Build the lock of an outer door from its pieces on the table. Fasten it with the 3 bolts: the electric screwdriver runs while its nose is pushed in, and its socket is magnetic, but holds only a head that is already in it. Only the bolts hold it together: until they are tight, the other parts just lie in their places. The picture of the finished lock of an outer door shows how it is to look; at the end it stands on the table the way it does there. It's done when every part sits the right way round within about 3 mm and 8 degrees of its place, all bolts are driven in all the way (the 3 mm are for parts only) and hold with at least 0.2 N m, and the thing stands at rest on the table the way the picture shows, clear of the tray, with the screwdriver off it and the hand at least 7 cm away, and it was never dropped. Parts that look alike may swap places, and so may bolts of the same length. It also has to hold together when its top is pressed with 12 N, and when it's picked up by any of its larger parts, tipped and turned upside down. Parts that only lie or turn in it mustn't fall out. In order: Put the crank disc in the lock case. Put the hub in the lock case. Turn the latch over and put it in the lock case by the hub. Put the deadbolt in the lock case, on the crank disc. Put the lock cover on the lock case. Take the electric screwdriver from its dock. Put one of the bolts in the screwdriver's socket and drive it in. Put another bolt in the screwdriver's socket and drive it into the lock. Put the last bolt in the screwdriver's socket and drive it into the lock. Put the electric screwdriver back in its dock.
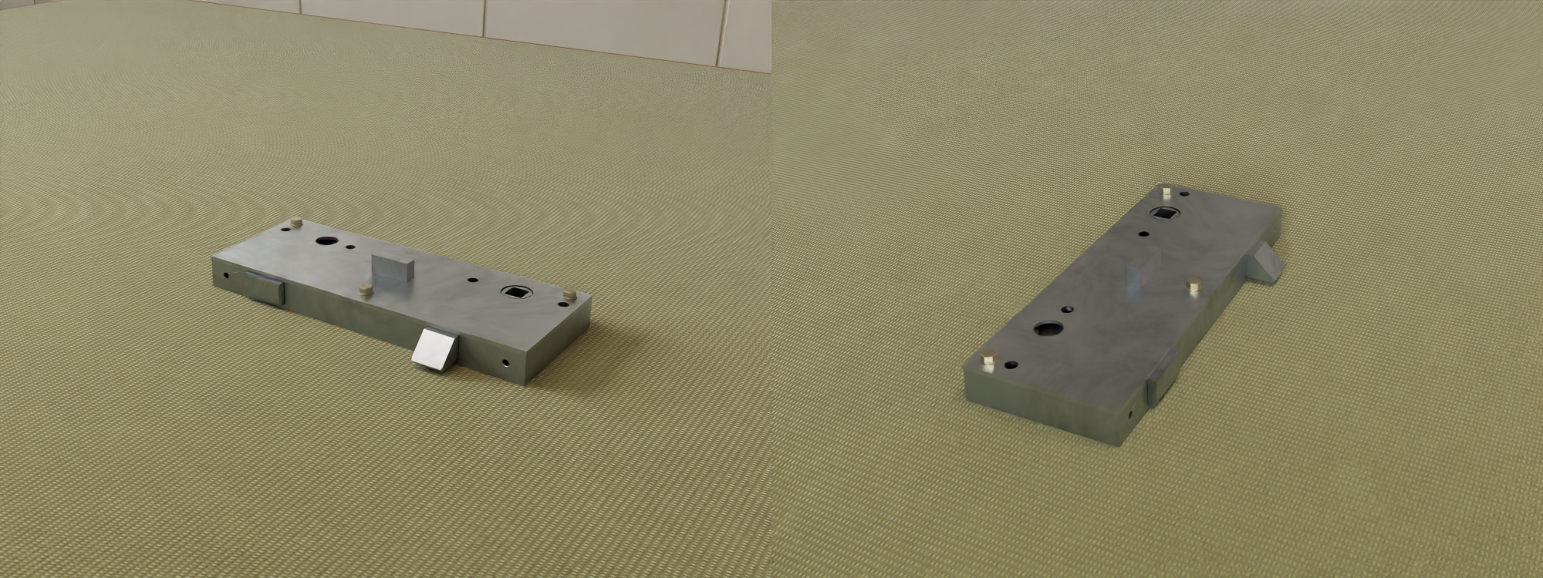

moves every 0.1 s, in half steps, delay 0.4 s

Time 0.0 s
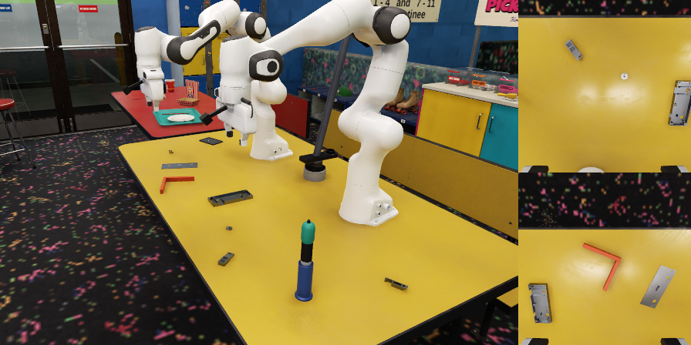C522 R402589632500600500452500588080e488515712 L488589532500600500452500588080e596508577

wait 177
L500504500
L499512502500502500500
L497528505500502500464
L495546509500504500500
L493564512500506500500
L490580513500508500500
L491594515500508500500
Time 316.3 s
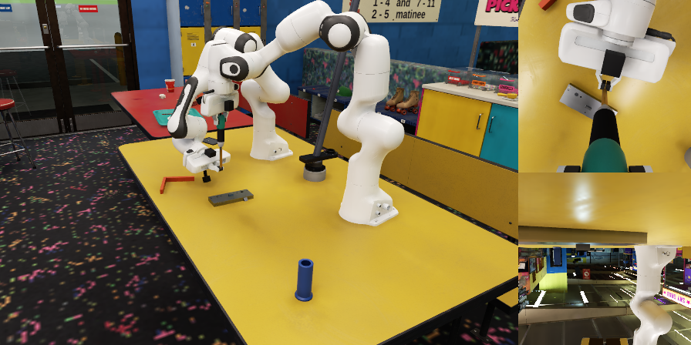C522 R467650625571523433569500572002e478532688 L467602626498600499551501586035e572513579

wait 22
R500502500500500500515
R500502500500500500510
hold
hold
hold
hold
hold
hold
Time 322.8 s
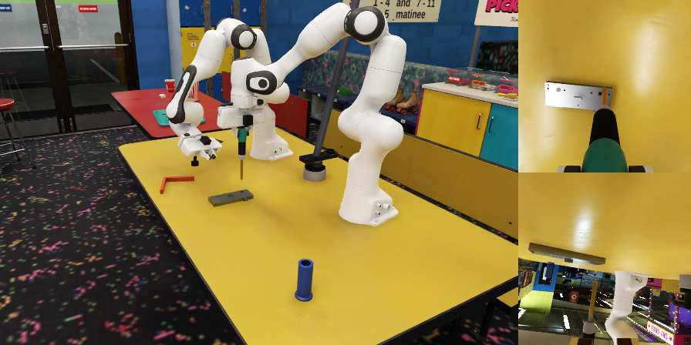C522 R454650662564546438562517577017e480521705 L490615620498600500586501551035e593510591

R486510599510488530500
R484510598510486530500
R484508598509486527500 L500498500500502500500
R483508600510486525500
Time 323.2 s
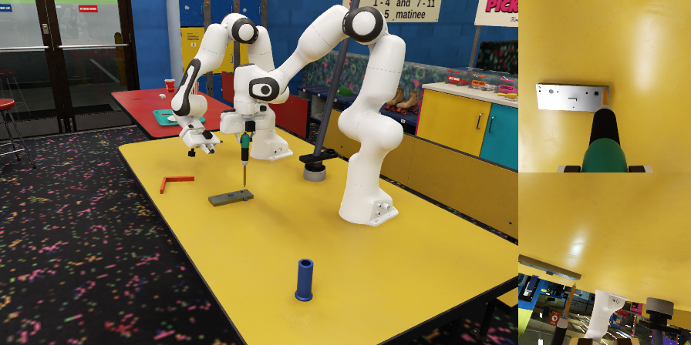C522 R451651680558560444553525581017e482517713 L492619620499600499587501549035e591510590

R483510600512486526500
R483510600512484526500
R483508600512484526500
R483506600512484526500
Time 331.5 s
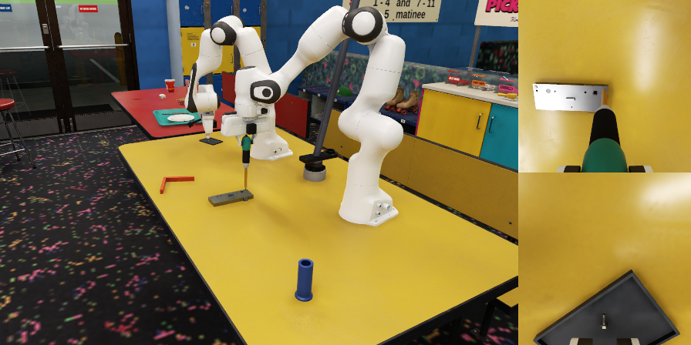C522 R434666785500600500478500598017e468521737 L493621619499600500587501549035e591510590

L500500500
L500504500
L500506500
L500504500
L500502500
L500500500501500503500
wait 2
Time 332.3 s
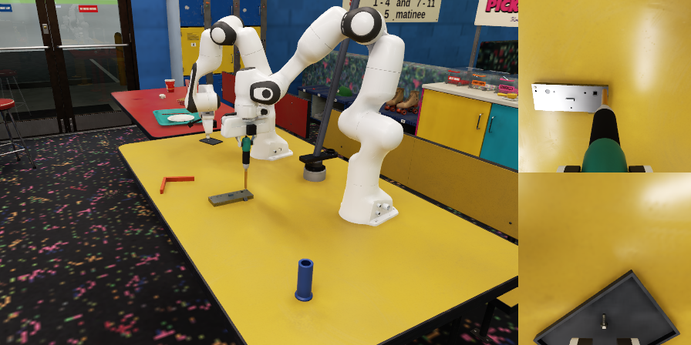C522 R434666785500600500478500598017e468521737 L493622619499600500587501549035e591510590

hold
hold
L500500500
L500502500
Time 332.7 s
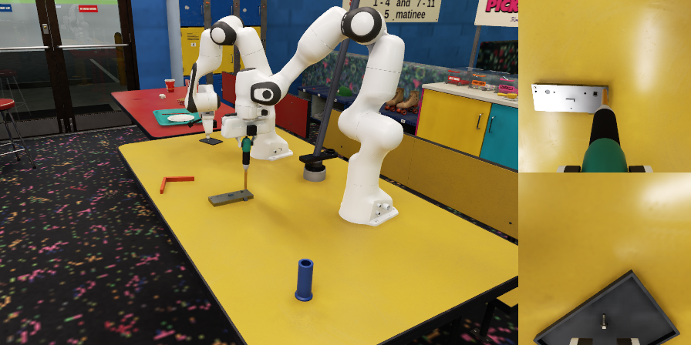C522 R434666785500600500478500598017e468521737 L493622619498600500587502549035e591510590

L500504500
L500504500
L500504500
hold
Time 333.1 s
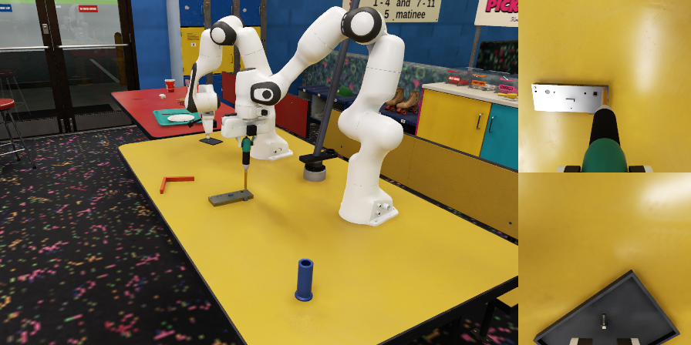C522 R434666785500600500478500598017e468521737 L493623619498600500587502549035e591510590

L500506500
hold
hold
hold
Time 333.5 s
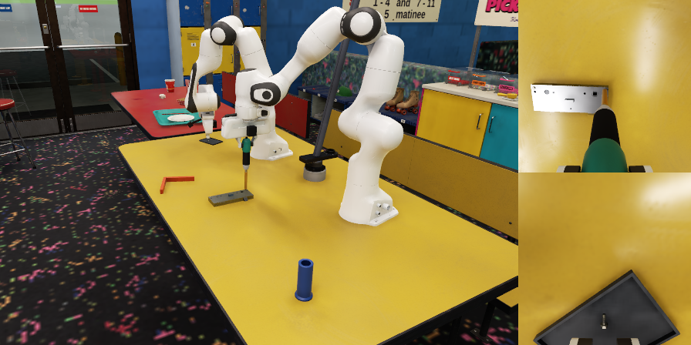C522 R434666785500600500478500598017e468521737 L493623619499600500587501549035e590510589

hold
L500506500
hold
hold
hold
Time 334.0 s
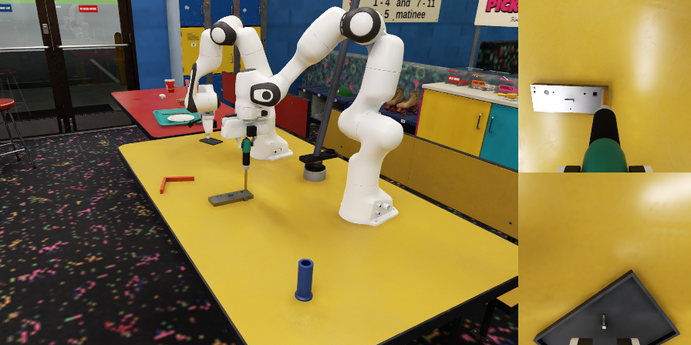C522 R434666785500600500478500598017e468521737 L493623619499600500587501549035e590510589

hold
hold
hold
hold
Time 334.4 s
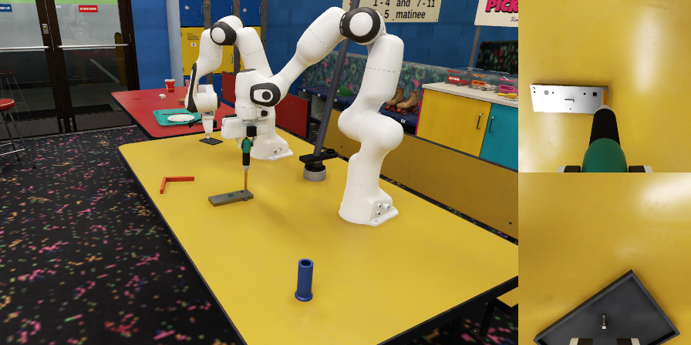C522 R434666785500600500478500598017e468521737 L493623619499600500587501549035e590510589

hold
L500506500
hold
L500506500
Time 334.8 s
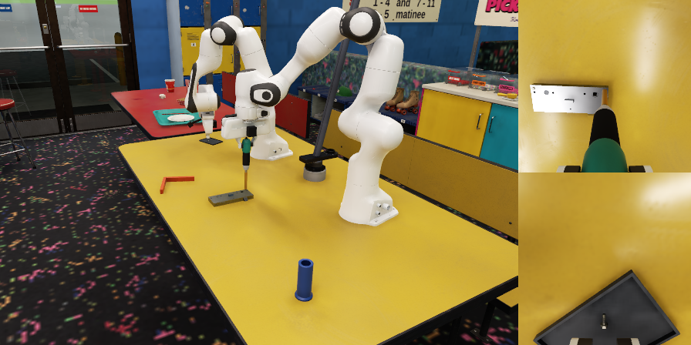C522 R434666785500600500478500598017e468521737 L493623619499600500587501549035e589510589

hold
L501506498
L503506499
L502506501
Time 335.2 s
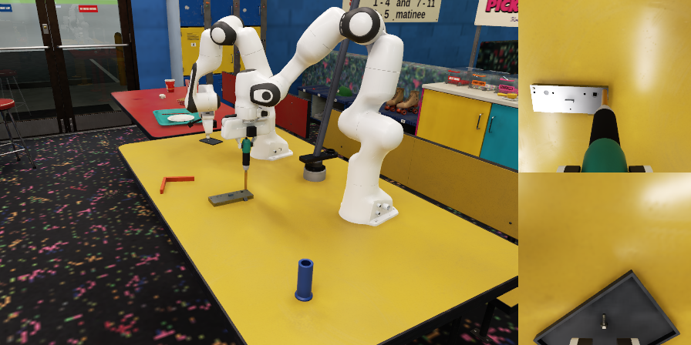C522 R434666785500600500478500598017e468521737 L493624619499600500587501549035e589510589

hold
hold
L499506502
hold
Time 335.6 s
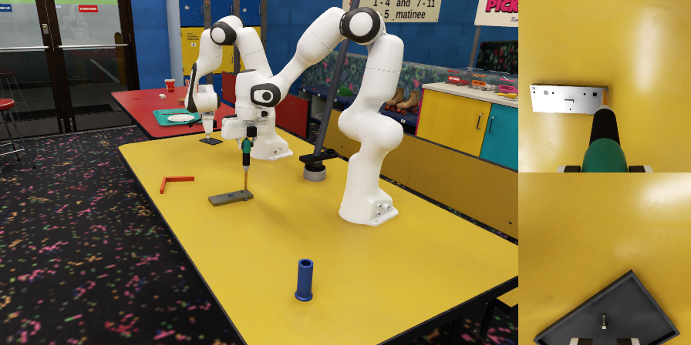C522 R434666785500600500478500598017e468521737 L493624619498600500587502549035e589510589

hold
L499506497
hold
hold
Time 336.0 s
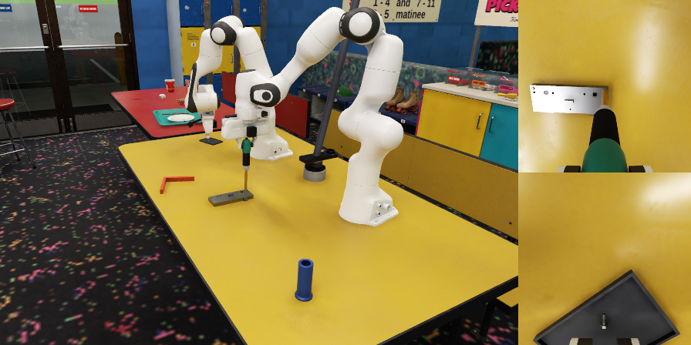C522 R434666785500600500478500598017e468521737 L493624619499600499587502549035e589510589

L502506501
hold
hold
hold
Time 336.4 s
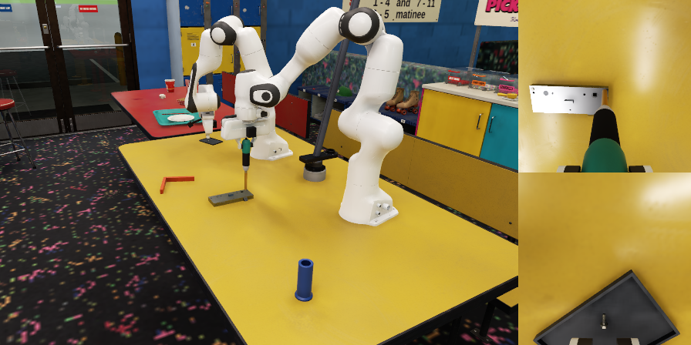C522 R434666785500600500478500598017e468521737 L493624619499600500587501549035e589510589

hold
Le487498476
hold
L500508500
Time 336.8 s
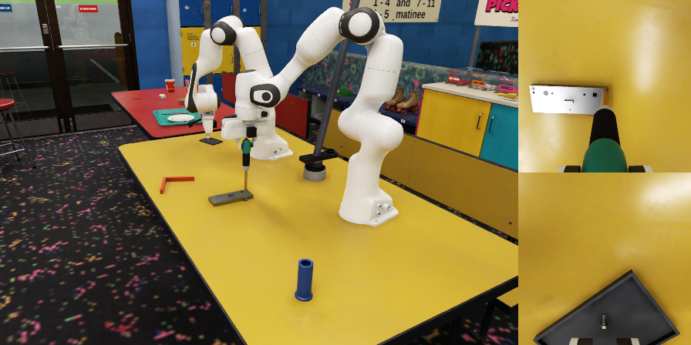C522 R434666785500600500478500598017e468521737 L493624619499600500587501549035e589510589

L500508500
R500500500
hold
L500508500
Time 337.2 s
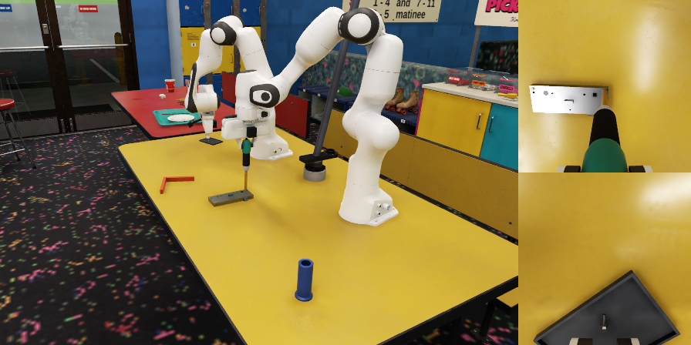C522 R434666785500600500478500598017e468521737 L493624619498600500587502549035e588510586

hold
hold
hold
L503508499
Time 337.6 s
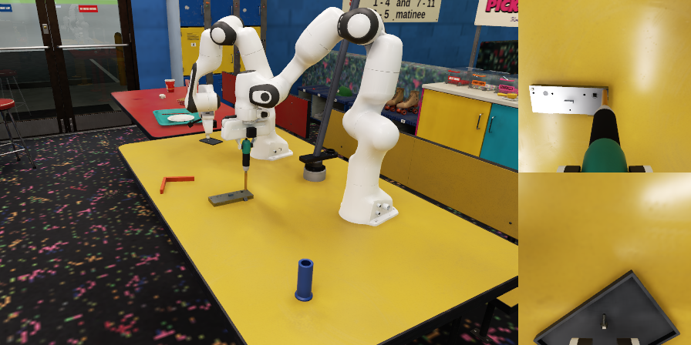C522 R434666785500600500478500598017e468521737 L493624619499600500587501549035e587510586

hold
hold
L500508500
hold
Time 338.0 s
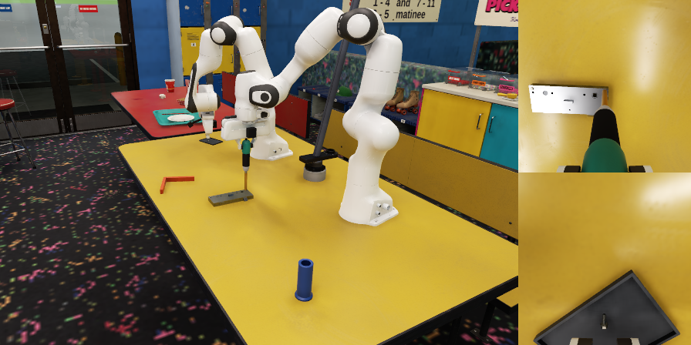C522 R434666785500600500478500598017e468521737 L493625619499600500587501549035e587510586

hold
hold
hold
hold
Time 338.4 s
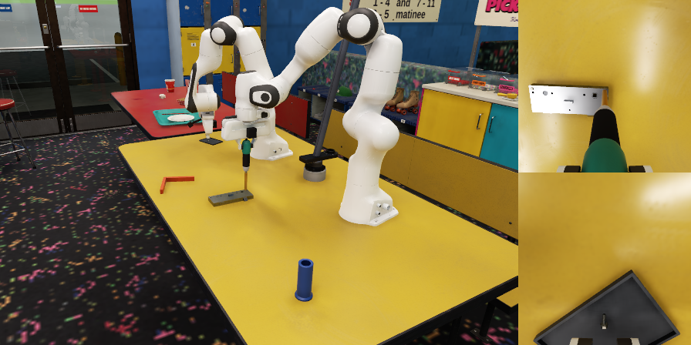C522 R434666785500600500478500598017e468521737 L493625619499600500587501549035e587510586

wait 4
L500506500502496501500
L500506500502494501500
L502508501501492503500
L502502501501492503500
L500470500
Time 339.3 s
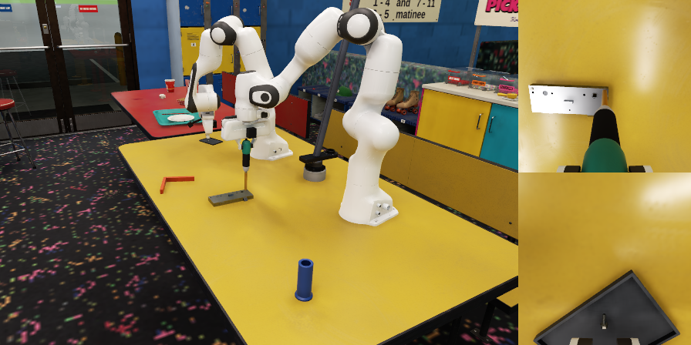C522 R434666785500600500478500598017e468521737 L493625619499600500587501549035e587510585

L500444500
L500452500
L500480500
hold
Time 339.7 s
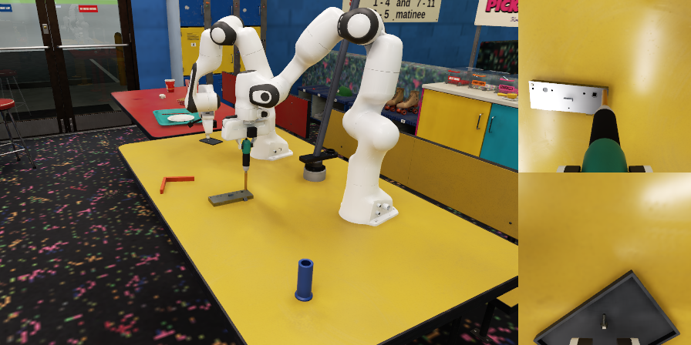C522 R434666785500600500478500598017e468521737 L493624619499600499584501554035e587510586

hold
hold
hold
hold
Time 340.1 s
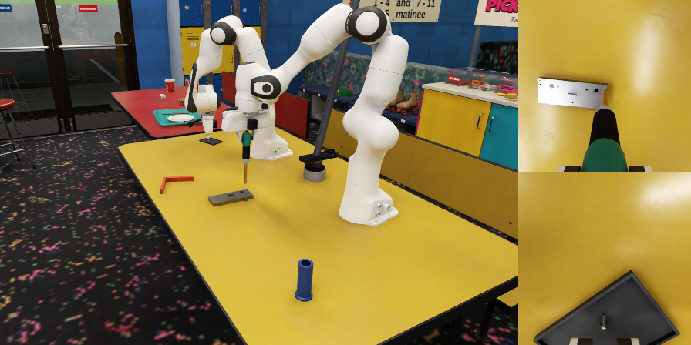C522 R434666785500600500478500598017e468521737 L493617619498600500584502554035e593509587

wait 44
R500504500500500500494
R500510500
R500516500
R500520500
R500520500500502500500
R500514500
R500508500
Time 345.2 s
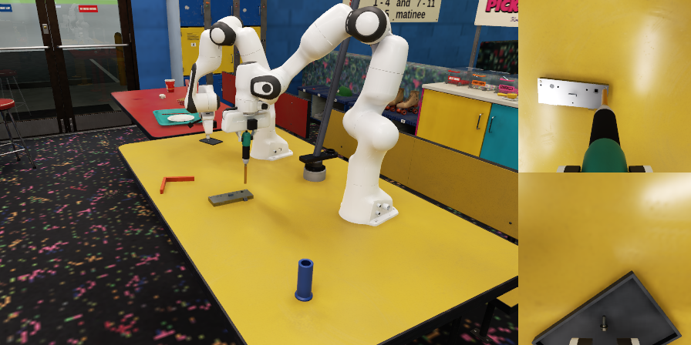C522 R434667785500600500478500598012e467522737 L493617619498600500584502554035e593509587

R500506500
hold
R500502500
R500502500
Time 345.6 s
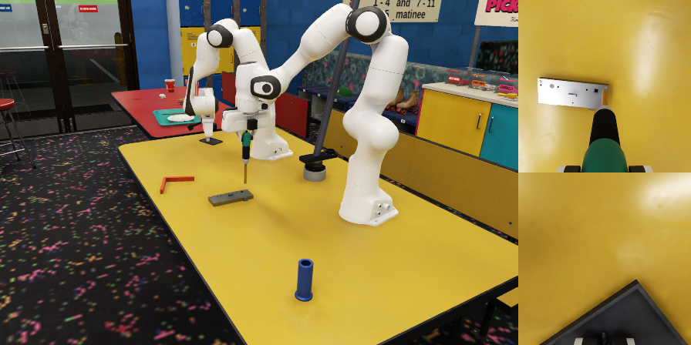C522 R434671785500600500479500598011e463525738 L493617619498600500584502554035e593509587

hold
R500502500
hold
hold
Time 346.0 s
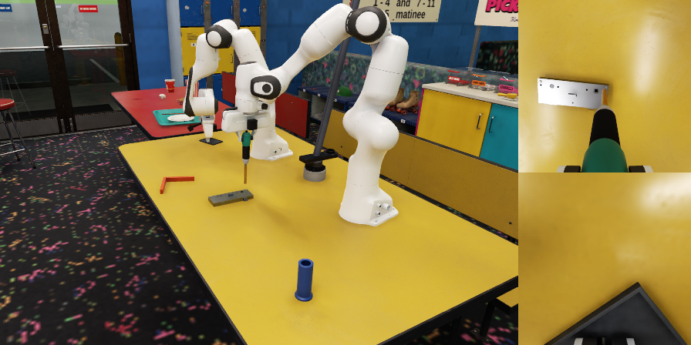C522 R434672785500600500479500598011e462525739 L493617619498600500584502554035e593509587

hold
hold
R500500500500500500497
R500500500500500500506
R500500500500500500506
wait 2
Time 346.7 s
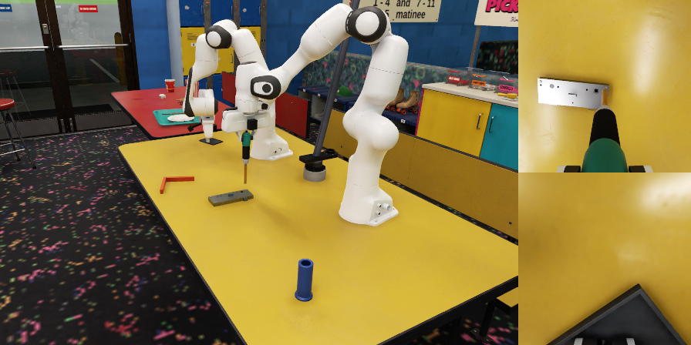C522 R434672785500600500479500598011e462526739 L493617619498600500584502554035e593509587

hold
hold
hold
hold
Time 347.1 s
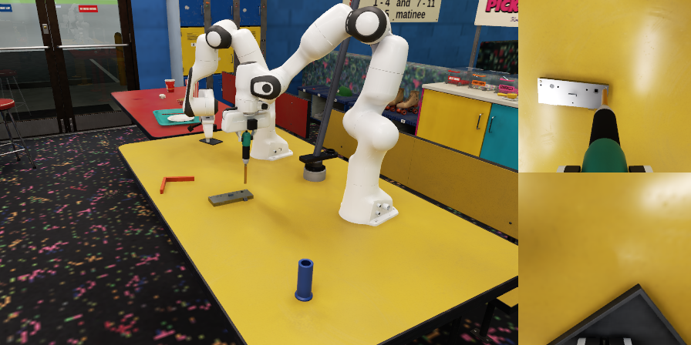C522 R434672785500600500479500598007e462526739 L493617619498600500584502554035e593509587

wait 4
R500498500
R501498503
R503496507
R505498508
R503498507
R502500504
R502502501
hold
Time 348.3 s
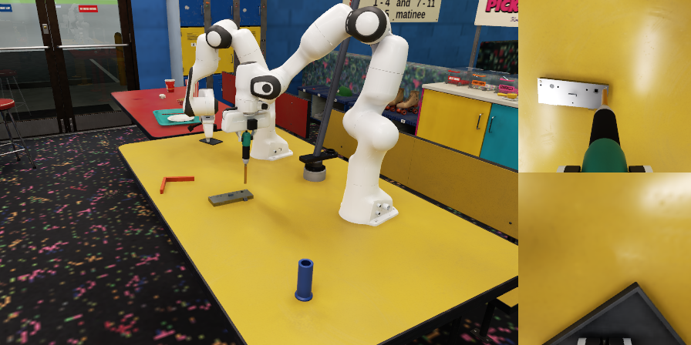C522 R434672785500600500479500598006e463525739 L493617619498600500584502554035e593509587

R500502500
hold
R500502500
hold
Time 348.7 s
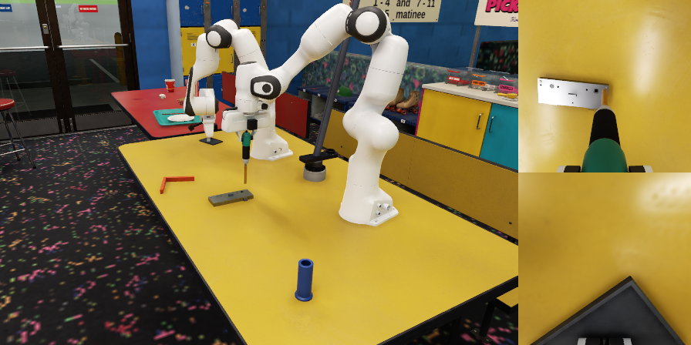C522 R435672786500600500479500598006e462525739 L493617619498600500584502554035e593509587

hold
hold
R500500500500500500514
R500500500500500500504
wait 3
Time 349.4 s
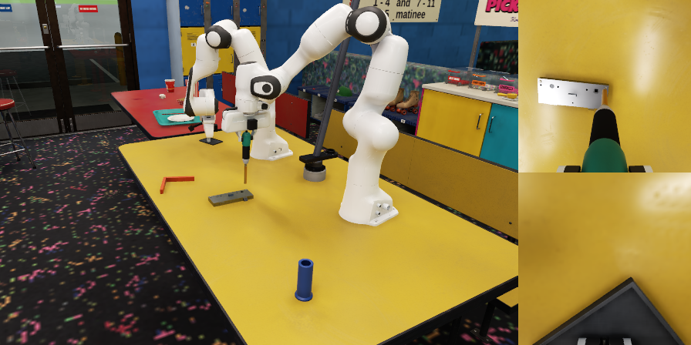C522 R435672786500600500479500598006e462526740 L493617619498600500584502554035e593509587

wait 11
R498500499
hold
R496500500500498500500
R494500499
R492500498500498500500
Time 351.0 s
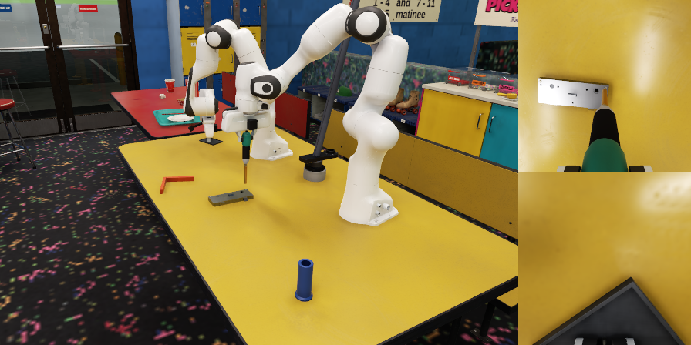C522 R435672786500600500479500598010e462526740 L493617619498600500584502554035e593509587

R494500499
R496498500
R496498500
R496500500500498500500
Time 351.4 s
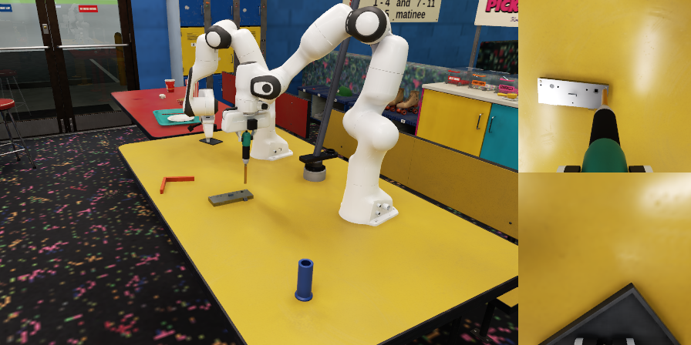C522 R434672786500600500478500598010e462526739 L493617619498600500584502554035e593509587

hold
R500500500
hold
hold
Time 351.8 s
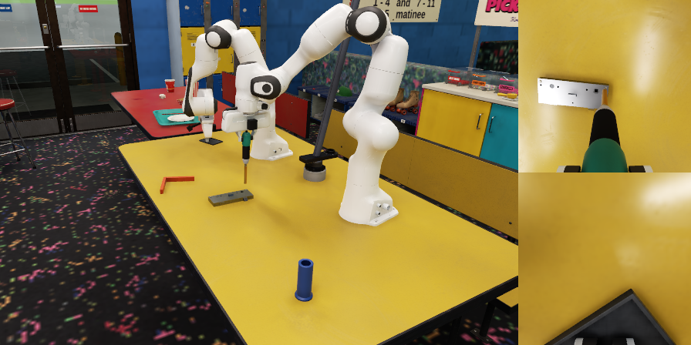C522 R433672786500600500478500597010e462526739 L493617619498600500584502554035e593509587

R500500500500500500489
hold
hold
hold
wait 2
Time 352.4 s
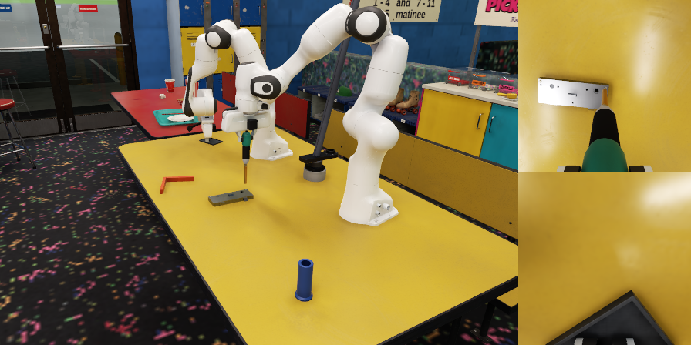C522 R433672786500600500477500597009e462526739 L493617619498600500584502554035e593509587

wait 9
R500498500 L500496500
R500494500 L500492500e500500493
R500488500 L497486501
R500480500 L490476501
R501470498 L481464505501498498500
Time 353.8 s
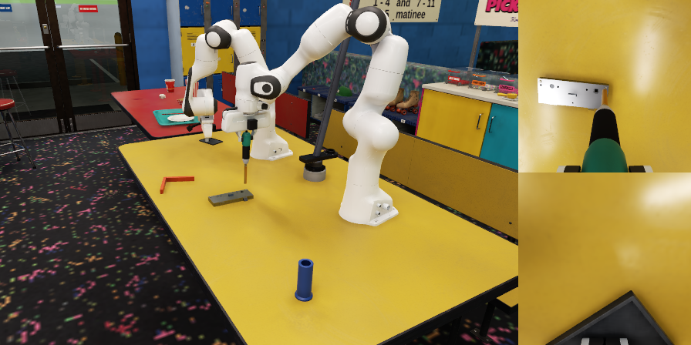C522 R433672786500600500477500597002e462526739 L493617619498600500584502554035e594509587

R498462496500502500500 L468454506
R493460489498504499500 L456448511500498500500
R485466474495508497500 L444442515500496500500
R476472459490512496500 L437442515
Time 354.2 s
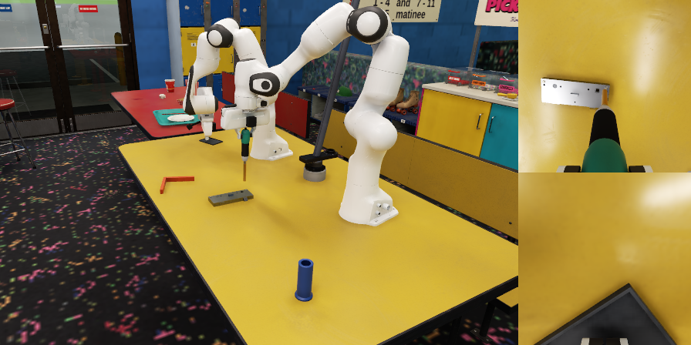C522 R433668786500600499477500597002e466523737 L491612620498600500584502554035e594509586

R468482441486516496500 L434448516500496500500
R461486427484518495500 L438456516
R456492419481520493500 L449468514501498498500
R455494416481524493500 L461482509
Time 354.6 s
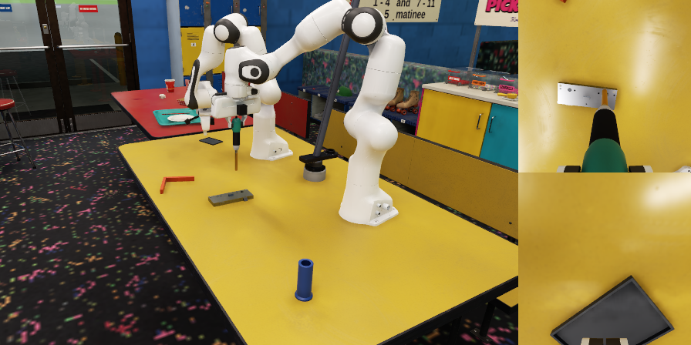C522 R430661782501600497482503598002e472519735 L481602622499600500583501556035e590509585

R460494412479524492500 L475498506500498500500
R465494408479522492500 L488506504
R475494407479524492500 L496508502
R481494404480524490500e501500479 L499508502
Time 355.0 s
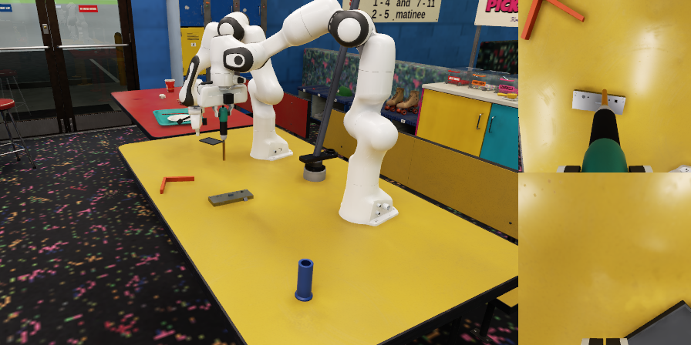C522 R422659766504599485497516599002e476517732 L469594625500600500582500557035e579511583

R487494403480522490500 L500504500
R492496401480522487500
R493496400481522486500 L500498500
R492494399481522486500
